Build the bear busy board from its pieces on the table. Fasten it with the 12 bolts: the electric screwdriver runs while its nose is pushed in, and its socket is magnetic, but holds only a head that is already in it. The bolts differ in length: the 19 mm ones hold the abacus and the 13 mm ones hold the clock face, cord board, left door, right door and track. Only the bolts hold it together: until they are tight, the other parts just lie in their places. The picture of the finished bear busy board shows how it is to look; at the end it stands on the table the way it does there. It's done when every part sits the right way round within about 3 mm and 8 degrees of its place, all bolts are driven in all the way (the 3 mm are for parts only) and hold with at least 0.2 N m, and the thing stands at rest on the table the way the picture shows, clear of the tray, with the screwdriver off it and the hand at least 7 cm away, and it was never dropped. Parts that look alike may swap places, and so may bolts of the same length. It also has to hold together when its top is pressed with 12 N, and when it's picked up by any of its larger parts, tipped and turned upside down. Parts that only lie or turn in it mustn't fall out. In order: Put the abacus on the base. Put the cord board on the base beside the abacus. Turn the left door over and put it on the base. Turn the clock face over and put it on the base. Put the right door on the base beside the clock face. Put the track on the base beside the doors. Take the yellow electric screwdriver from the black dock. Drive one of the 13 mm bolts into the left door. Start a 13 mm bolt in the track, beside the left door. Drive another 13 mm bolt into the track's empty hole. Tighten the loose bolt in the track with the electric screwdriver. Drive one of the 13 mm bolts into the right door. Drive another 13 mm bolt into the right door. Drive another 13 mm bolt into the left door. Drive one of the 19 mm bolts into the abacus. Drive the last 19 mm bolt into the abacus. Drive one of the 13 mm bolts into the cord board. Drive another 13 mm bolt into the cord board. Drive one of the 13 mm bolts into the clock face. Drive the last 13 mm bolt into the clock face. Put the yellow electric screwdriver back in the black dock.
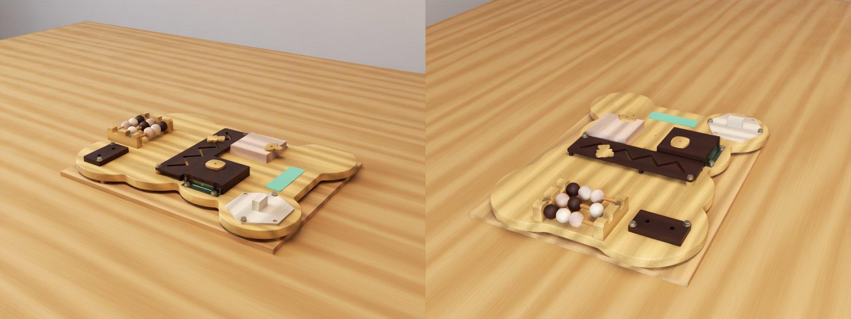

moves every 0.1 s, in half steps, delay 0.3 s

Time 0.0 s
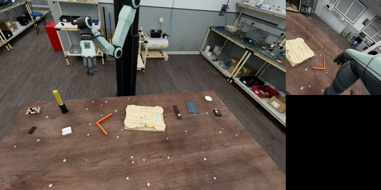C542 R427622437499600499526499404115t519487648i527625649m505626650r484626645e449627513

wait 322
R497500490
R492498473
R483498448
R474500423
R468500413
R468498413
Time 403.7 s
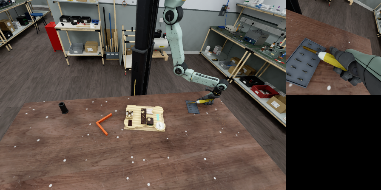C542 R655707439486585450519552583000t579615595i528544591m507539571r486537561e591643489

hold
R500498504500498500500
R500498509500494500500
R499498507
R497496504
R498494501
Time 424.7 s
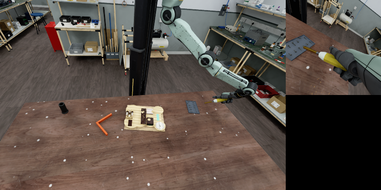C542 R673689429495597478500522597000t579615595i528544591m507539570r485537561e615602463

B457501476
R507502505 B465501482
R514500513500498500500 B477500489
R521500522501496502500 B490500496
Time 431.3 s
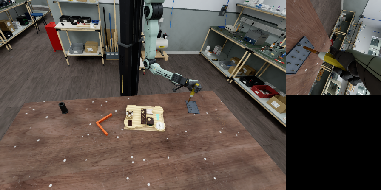C542 R631670442573539445556510582000t579615595i528543589m507539570r485537560e527651519

hold
hold
hold
R498500501
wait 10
R501502502
R501508502
R499512503
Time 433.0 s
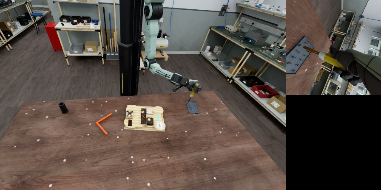C542 R631670442573539445556510582000t579615595i528543589m507539570r485537560e527651519

R501514502
R500510500
hold
hold
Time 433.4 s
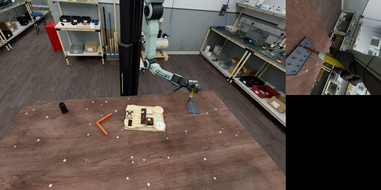C542 R631673443574539445556510582000t579615595i528543589m507539570r485537560e527651520

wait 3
R501500502
R501502502
R500504500
R498504501
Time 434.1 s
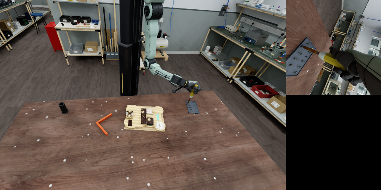C542 R631674442573539445556510582000t579615595i528543589m507539570r485537560e527651520

R498502501
hold
hold
hold
hold
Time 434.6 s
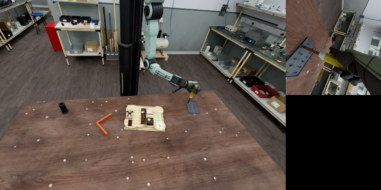C542 R631674443573540445556510582000t579615595i528543589m507539570r485537560e527651520

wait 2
R502502499500506500500
R505502497500514500500
R503502496500516500500i500500496
R501502497500518500500
R501502497499518498500
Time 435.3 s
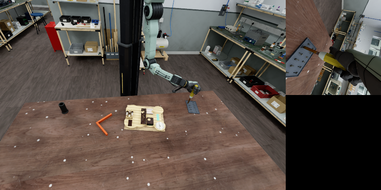C542 R632674442571540442559510580000t579615595i528543589m507539570r485537560e527652521

R500502496499518498500
R500502496499518498500
R498502496499518498500
R498500496499518498500
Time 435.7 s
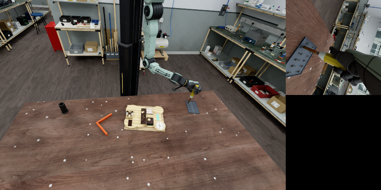C542 R631675441563540434569511572000t579615595i528543589m507539570r485537560e525652524

R497500495499518498500
R495500496499518498500
R496500497499518498500
R496500497499518498500
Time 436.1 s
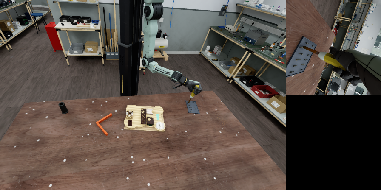C542 R630675439553541426578510562000t579615595i528543589m507539570r485537560e523652527

R495500498497518499500i501500496
R495500498497518499500
R494500497499518498500
R494500497500518500500
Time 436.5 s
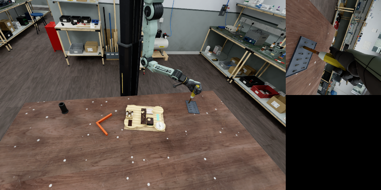C542 R629674438543540419586510551000t579615595i528543589m507539570r485537560e520652530

R495500498500518500500i500500496
R494500501500516500500
R492500502497516499500
R493500499497518499500
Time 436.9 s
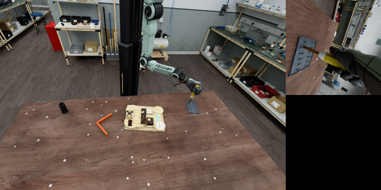C542 R627674437531540414592510538000t579615595i528542589m507539570r485537560e519652531

R493498499500518500500
R495500498500518500500
R495500498500518500500
R495500498500516500500
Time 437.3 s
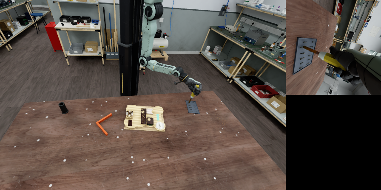C542 R625674437520539410596510526000t579615595i528542588m507539570r485537560e518652531

R495500498500516500500
R496500500500512500500
hold
hold
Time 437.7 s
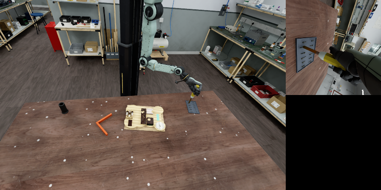C542 R623674437508540409599510513000t579615595i528542588m507539570r485537560e518652531

Ri500500496
hold
hold
hold
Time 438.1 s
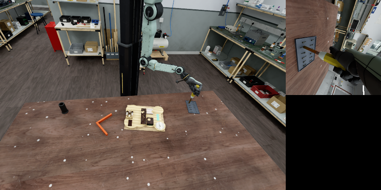C542 R622674437505540408599510510000t579615595i528542588m507539570r485537560e518652531

hold
hold
hold
hold
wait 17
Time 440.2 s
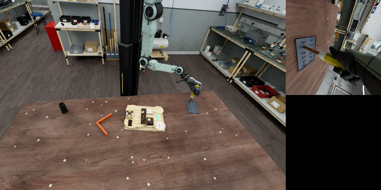C542 R622674437505540408599510510000t579615595i528542588m507539570r485537560e518652531

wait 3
R500498500
R500492500
R500484500
R500468500
R500458500501498502500
R502468499507494512500
R504484498512488521500
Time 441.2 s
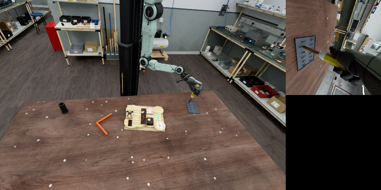C542 R622672437505539408599510510000t579615595i528542588m507539570r485537560e518652531

R505492497513486525500
R506496499514484526500
R506496499514484529500
R506496499514486529500
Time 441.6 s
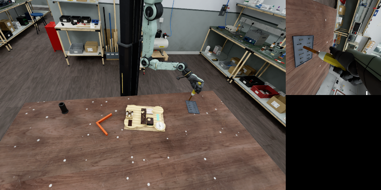C542 R623667437506544411596521517000t579615595i528542588m507539570r485537560e524652527

R507498501515486528500
R507498501515484528500
R511500499516484530500
R518506499516486530500
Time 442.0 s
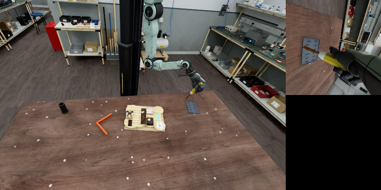C542 R624667437506554416587538531000t579615595i528542588m507539570r485537560e533651520

R535520501515486528500
R552534503515486528500
R562542505515486528500
R566546505514486526500
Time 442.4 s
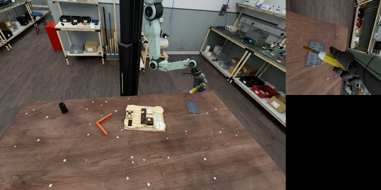C542 R627669437503563423572552546000t579615595i528542588m507539570r485537560e546647511

R562542505511486524500
R557536505512486521500
R553532505512488518500
R547528502510490518500
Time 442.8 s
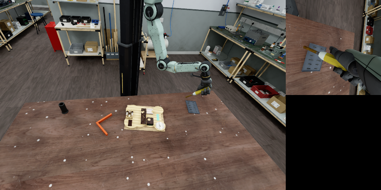C542 R641680438497570429554561558000t579615595i528542588m507539570r485537560e563640503

R539526501509490516500
R537524500509492513500
R534524500509492511500
R528524501507492508500
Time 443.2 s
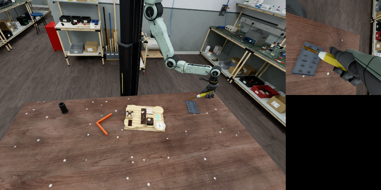C542 R652687438491574433539564566000t579615595i528542588m507539570r485537560e577629497

R523526504507494508500
R520526503506496506500
R513526502504498503500
R504526503503498501500
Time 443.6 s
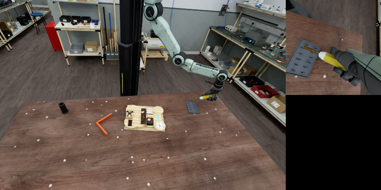C542 R659694438488576436530564571000t579615595i528542588m507539570r485537560e588618492

R500516500
hold
hold
hold
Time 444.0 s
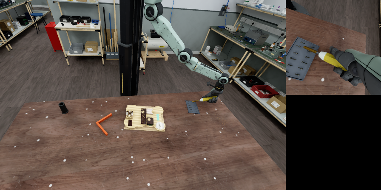C542 R661700439487577437527564572000t579615595i528542588m507539570r485537560e593612490

hold
hold
hold
hold
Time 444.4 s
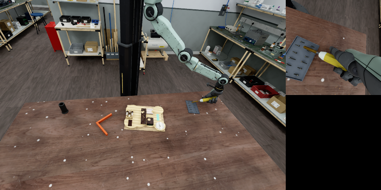C542 R661700439488577437527564572000t579615595i528542588m507539570r485537560e592612490

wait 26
R498498505501496502500
R497500511501490502500
R496502514500488500500
R496500514500488500500
R494504510501492502500
R490508503
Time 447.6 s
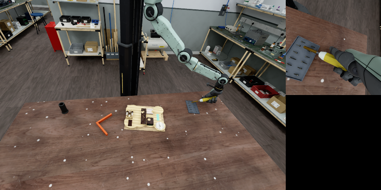C542 R661701440490577437523564574000t579615595i528542588m507539570r485537560e591616492

R488508500
R490506499
R494504501
R496502500
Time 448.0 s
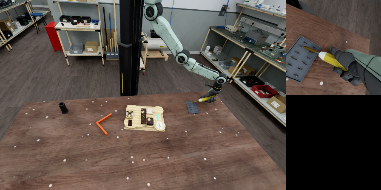C542 R660702442493577436519564575000t579615595i528542588m507539570r485537560e588618493

R496500500
R494500501
R494500501
R493498499
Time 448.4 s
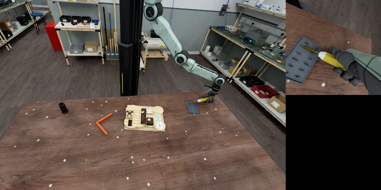C542 R658703441493577436519564575000t579615595i528542588m507539570r485537560e588619493

R495498498
R497500499
hold
hold
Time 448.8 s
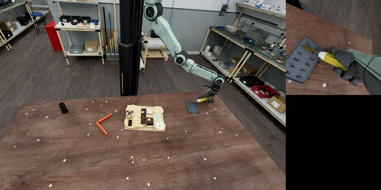C542 R657703441493577436519564575000t579615595i528542588m507539570r485537560e586621494

hold
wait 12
R497498499
R491498496500504500500
R489500492
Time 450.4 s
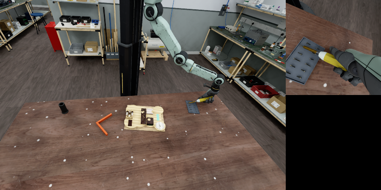C542 R657703441493577436519564575000t579615595i528542588m507539570r485537560e586621494

R491500496
hold
hold
hold
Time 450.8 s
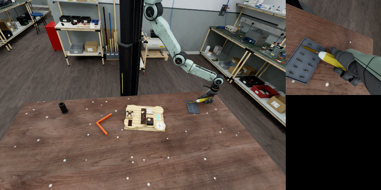C542 R655703440492577436521564574000t579615595i528542588m507539570r485537560e585622494

hold
hold
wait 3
R496500502501500497500
R496500497501502497500
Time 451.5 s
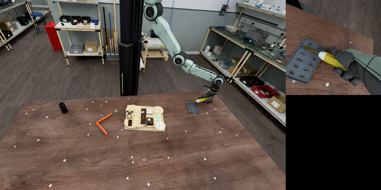C542 R655703440491577436520564574000t579615595i528542588m507539570r485537560e585622494

R495500496500504500500
R496498497i500500496
R497496499
R497494499
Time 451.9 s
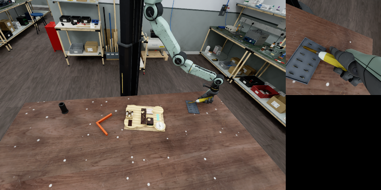C542 R655703440490577436522564574000t579615595i528542588m507539570r485537560e585622493

R498494501
hold
hold
R500500500
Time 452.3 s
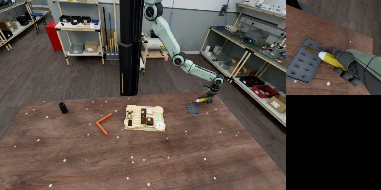C542 R654703440491576436522564574000t579615595i528542587m507539570r485537560e584622494

R500502500
R503502501
R505500502
R507494501
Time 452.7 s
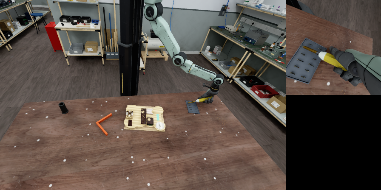C542 R654703440491576436522564573000t579615595i528542587m507539570r485537560e584622494

R509490500
R512488500
R513486499502500499500
R513488499
